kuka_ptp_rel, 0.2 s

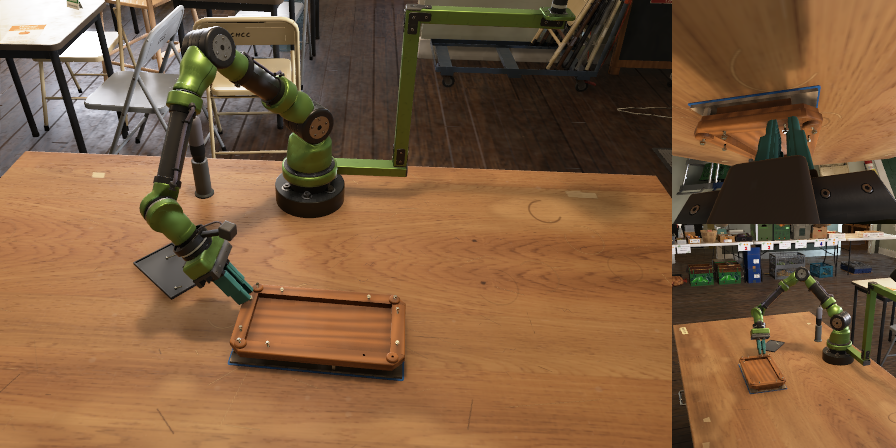R joints 51 41 28 100 1 67 33, 397 -91 55, 7 59 -80, -100 5 -5, 11. Camera 1166 121 830, -79 -4 -61, -6 100 1

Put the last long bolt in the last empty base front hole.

PTP_REL {A1 0.51, A2 -2.66, A3 -0.53, A4 0.09, A5 -0.03, A6 1.55, A7 0.93}
